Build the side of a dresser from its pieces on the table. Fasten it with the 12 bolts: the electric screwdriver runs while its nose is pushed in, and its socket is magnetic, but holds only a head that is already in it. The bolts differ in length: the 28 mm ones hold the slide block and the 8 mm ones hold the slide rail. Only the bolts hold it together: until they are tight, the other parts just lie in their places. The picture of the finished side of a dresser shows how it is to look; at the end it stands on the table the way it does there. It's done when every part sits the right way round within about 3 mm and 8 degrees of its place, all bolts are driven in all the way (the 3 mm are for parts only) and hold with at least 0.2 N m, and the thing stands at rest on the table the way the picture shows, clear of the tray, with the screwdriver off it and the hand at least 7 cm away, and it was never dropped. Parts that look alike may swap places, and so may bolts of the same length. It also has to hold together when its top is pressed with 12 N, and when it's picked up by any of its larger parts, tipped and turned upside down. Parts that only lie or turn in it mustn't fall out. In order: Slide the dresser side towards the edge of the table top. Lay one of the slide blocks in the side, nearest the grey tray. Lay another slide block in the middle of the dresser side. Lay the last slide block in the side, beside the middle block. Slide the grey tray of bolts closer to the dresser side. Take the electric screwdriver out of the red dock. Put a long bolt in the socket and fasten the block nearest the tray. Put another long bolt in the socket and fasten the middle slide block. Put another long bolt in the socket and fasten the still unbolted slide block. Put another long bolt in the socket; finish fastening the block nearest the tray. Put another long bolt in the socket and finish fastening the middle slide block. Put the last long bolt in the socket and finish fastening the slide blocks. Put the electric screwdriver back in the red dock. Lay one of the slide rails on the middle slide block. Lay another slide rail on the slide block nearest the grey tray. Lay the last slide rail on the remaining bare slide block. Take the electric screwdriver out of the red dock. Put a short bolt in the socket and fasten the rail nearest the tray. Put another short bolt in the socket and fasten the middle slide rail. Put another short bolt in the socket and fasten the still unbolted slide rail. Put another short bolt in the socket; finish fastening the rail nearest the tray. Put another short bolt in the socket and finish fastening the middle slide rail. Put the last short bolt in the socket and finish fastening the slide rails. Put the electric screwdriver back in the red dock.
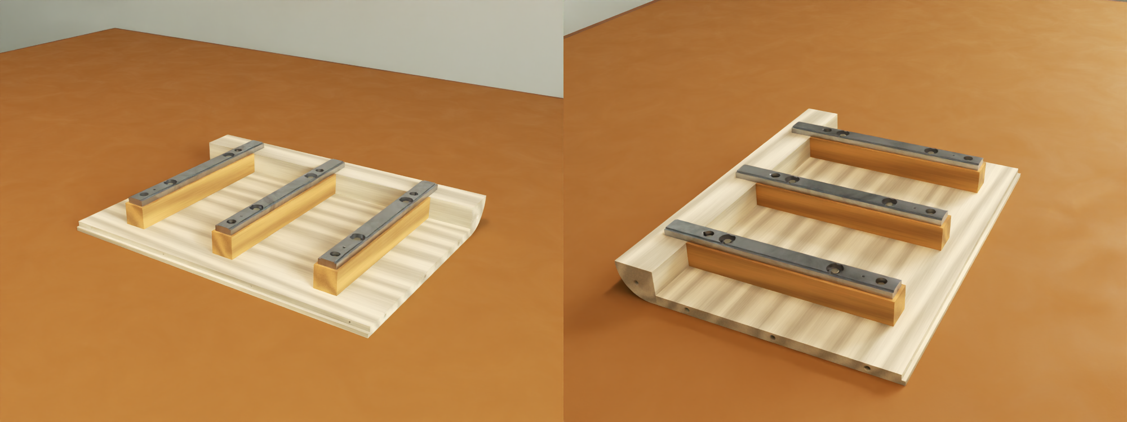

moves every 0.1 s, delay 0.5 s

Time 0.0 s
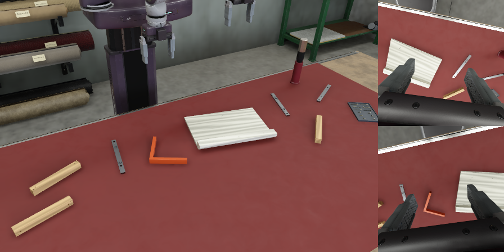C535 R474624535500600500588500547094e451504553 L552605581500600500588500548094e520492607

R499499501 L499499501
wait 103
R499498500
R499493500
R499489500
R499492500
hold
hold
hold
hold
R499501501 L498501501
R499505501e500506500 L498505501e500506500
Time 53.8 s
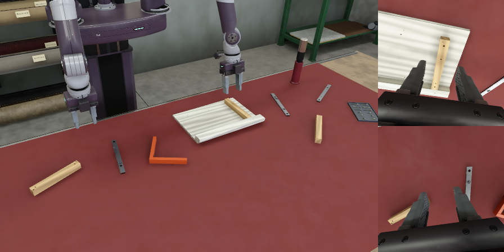C535 R414660481494599513588500547048e404546512 L550671559508599486588500548056e520551582

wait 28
R499500500500501500516
R495502493498509501500
R491505484497520501500
R487508474495530501500
R483510467494537501500
R481510464494540501500
R482510463494541501500
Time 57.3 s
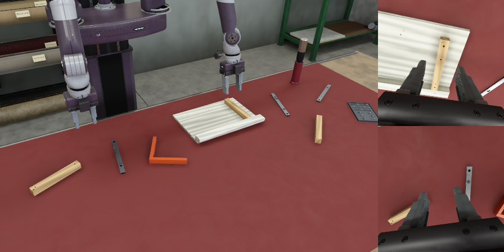C535 R414660481494599512589500545064e404546511 L550671559508599486588500548056e520551582

R483510465494539500500
R484510469494536499500
R486509476495529499500
R490506482497521499500
R494503490498512500500
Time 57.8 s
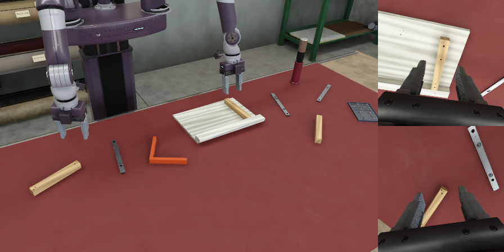C535 R405666462498600506597504476064e397555503 L550671559508599486588500548056e520551582

hold
hold
hold
hold
hold
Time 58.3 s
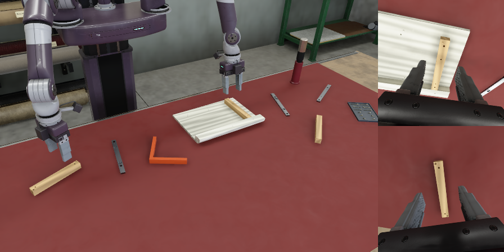C535 R399670451500600501576500435064e393563499 L550671559508599486588500548056e520551582

hold
hold
hold
hold
hold
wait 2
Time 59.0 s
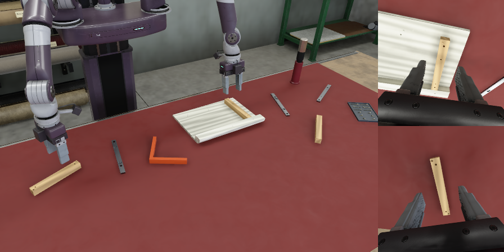C535 R399670450500600500575500434064e393563499 L550671559508599486588500548056e520551582

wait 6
R500500501500500500480
R502509504
R504520507
R505526509500499499500
R504527508
R503522506
R501516503
R500508502
hold
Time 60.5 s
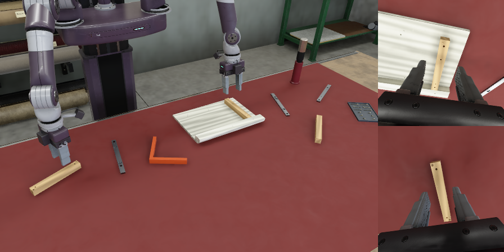C535 R400678452500600500575500434044e394568498 L550671559508599486588500548056e520551582

hold
hold
hold
hold
hold
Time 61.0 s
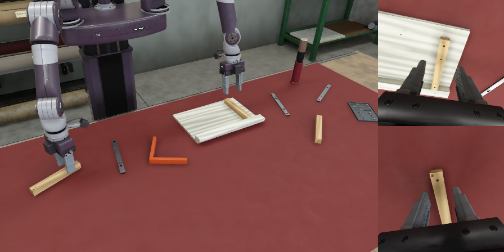C535 R401685454501600500575500434044e394574498 L550671559508599486588500548056e520551582

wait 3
R499502500
R499507500
R499510501
R499509500499500500500
R499507500
R500504500
hold
hold
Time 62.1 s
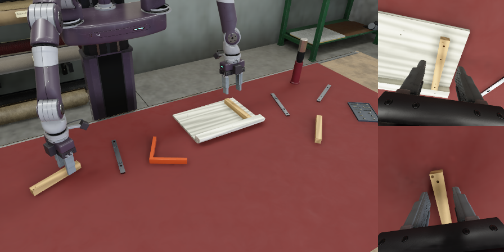C535 R401688454501600500575500434044e394577498 L550671559508599486588500548056e520551582

R499499501500500500460
R499499501500500500460
R500499500500500500474
hold
hold
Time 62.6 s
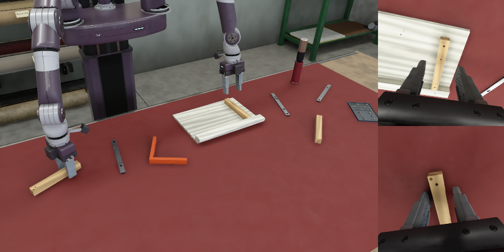C535 R401690454500600500575499434044e394579498 L550671559508599486588500548056e520551582

hold
hold
R499499501
hold
hold
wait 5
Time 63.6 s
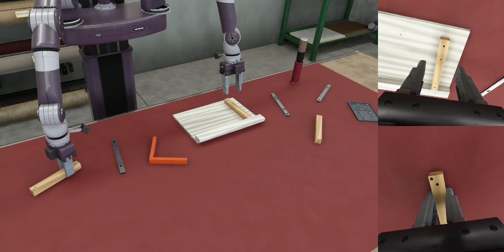C535 R401690454500600500575500434020e394579498 L550671559508599486588500548056e520551582

R500494501
R500484500
R500473500
R500466501
R500465501
R500473501
R499484501
R499493501
hold
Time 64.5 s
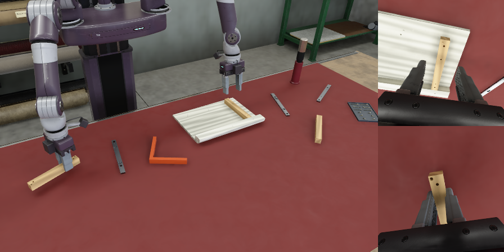C535 R401679453500600499575499434020e394570498 L550671559508599486588500548056e520551582

hold
hold
B500499500
B500490500
B500476501
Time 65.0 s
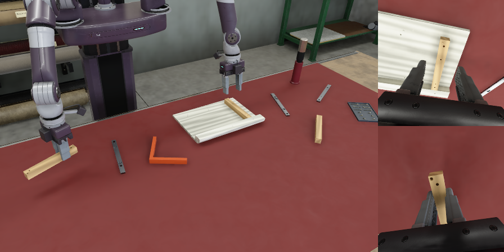C535 R401673454500600500575500434020e394563499 L550671559508599486588500548056e520551582

B500462501
B500455501
B500456501
B500466501
B500482500
hold
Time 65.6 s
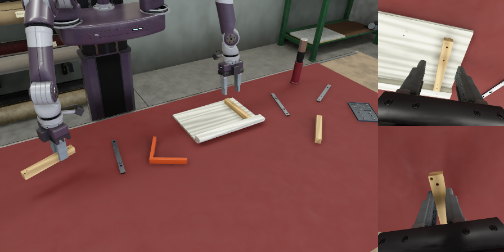C535 R397672451500600500576500434020e386563495 L545671557507599486588501548056e512550578

hold
hold
hold
hold
hold
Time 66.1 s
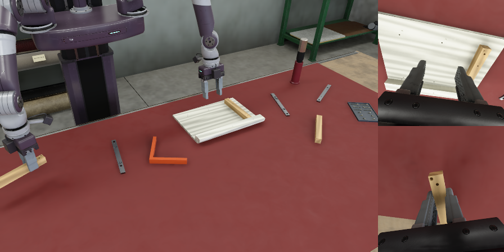C535 R380673441501600500576499435020e374563488 L528670548508599486588499548056e500551571

hold
hold
hold
hold
hold
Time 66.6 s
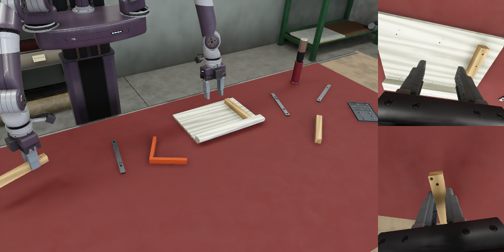C535 R381673442501600500576500435020e374563488 L529671548508599486588500548056e499551571

hold
hold
hold
hold
R500499501500498500500 L498499501500499500500
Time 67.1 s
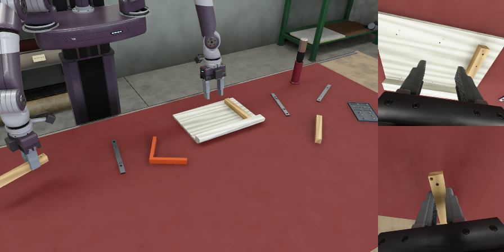C535 R381673442500600500576500435020e374563488 L529671548508599486588500548056e500551571

R505498500497486500500 L492494501504493504500
R511496499495471500500 L486488501507487508500
R514495499494462500500 L492485500505486502500
R514494499493460501500 L505483496499488492500
R515493499491460502500 L523480485487492477500e491486499
R515492498490461502500 L537476474476497464500
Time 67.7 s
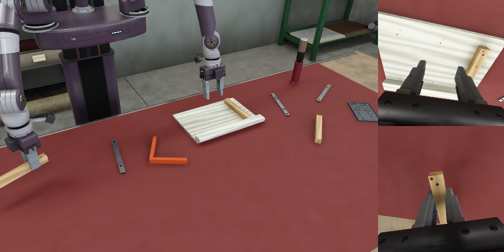C535 R382673442500600498581499442020e374563489 L528670548506599489585501552056e501549570

R514491492485469502500 L528478471474500468500
R512491486480479500500 L512483474478501480500
R510489481476489497500e498501518 L500489478483501491500
R508489480474496494500 L494493481486501497500e500507498
R506487480473500493500 L492495483487502500500
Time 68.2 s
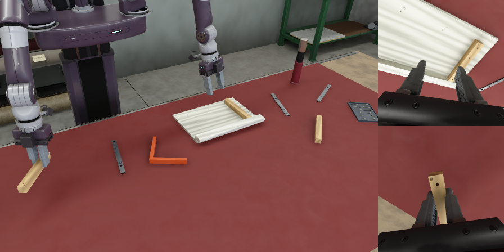C535 R390670441504599485599498512020e378558492 L535660542534591477573490568056e498541567

R506486479473500493500 L492495481487502501500
R508489484474497494500 L487495475484503503500
R513489489476492496500 L481491469480505506500
R521490497479485499500 L477492469480506509500
R529491503483479503500 L475495472482507512500
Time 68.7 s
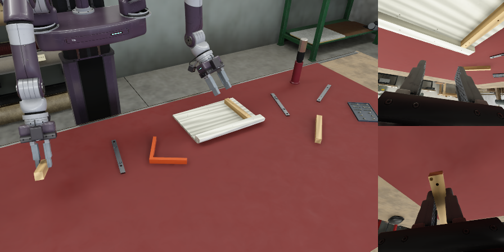C535 R395664430514582445595505531020e378558499 L536655530548572450572499569056e497545567

R532493506484477506500 L476496476485508512500
R533495509484477507500 L477495479487507512500
R533495511484477506500 L475494480487508514500
R531495513486478505500 L472494480486509515500
R526496515489481504500 L472494481487509516500
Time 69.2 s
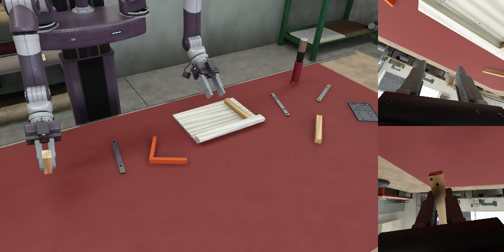C535 R405659426531554422587518546020e378566501 L526652514534558426575531559056e498550564

R523497516492482503500 L472494483490510518500
R526498516492481502500 L472495487493511519500
R530498517490481501500 L472496491495511519500
R531496519488480500500 L473496494497511519500
R529494520488480500500 L474496495498512519500
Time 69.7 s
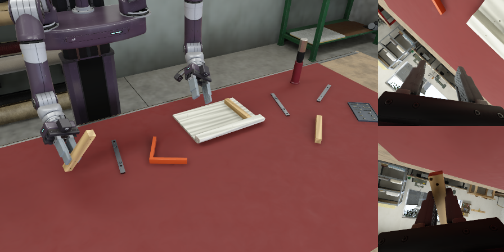C535 R422656431556539427560542568020e380571502 L512649503509544411569562538056e499555561

R526494521489481500500 L474496494498512519500
R524495523490481500500 L474496494498512519500
R522496523492481500500 L476496497499511519500
R520497523494481500500 L477496500500511519500
R517496523494481499500 L479495503503512518500
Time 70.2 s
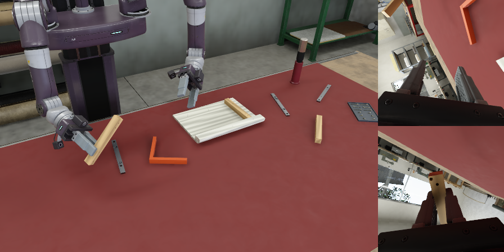C535 R438655440578528444532558575020e382576501 L497646497477534409547586520056e501559559

R516496524494482498500 L481495506506513517500
R516496523493482497500 L485496508507511515500
R515496523493483496500 L487497508507510513500
R513496523493483495500 L487496509507511513500
R510496523494483496500 L486496510507512515500
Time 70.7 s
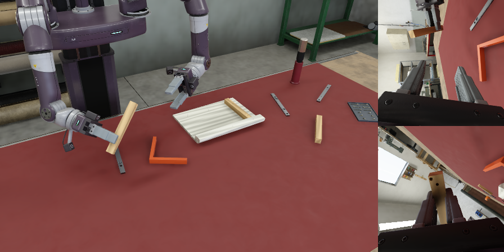C535 R451652454594520473505571571020e384579500 L484644496445521419515598516056e502565555

R506498521496485498500 L486496510508513516500
R503499519497486499500 L486496510508513516500
R502498520497485499500 L486495509507511515500
R502497522497484498500 L488495508506509513500
R501497522498484496500 L491496506504507510500
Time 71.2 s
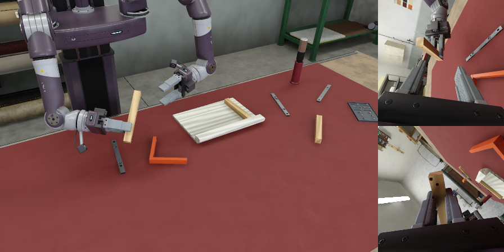C535 R458650465599513499490579561020e386585499 L477643501427515433495596528056e504568554

R501497522498484494500 L494497505502505507500
R501497521498485493500 L496498503501503503500
R500496520499487493500
R500496515499490494500
R500496510500493495500
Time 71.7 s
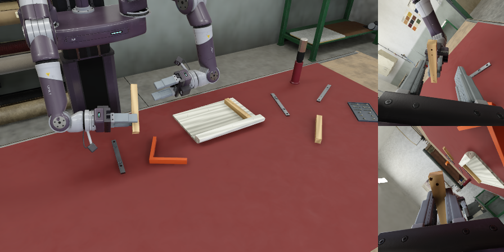C535 R460650476596510527477583552020e388588497 L471641505413503450478588543056e503575551

R500497505
R499498502500499499500
hold
hold
hold
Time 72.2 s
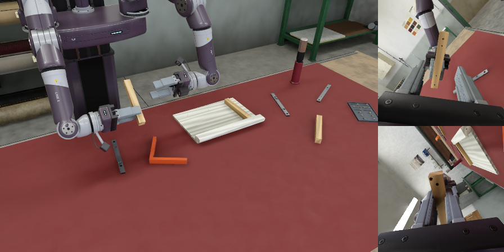C535 R461648485588500547476587544020e391595497 L470641505412501452477587544056e503576551

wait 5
L499499500500500500486
L492501492500500501500
L484503483
L479504479
L477504478499501500500
L479502482
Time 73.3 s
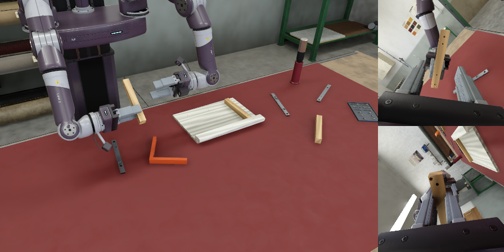C535 R461648485588499548477587544020e391596497 L470641505412501452477587544044e503576551

L482501487
L484500491
L486499493
R500499501 L490499496
hold
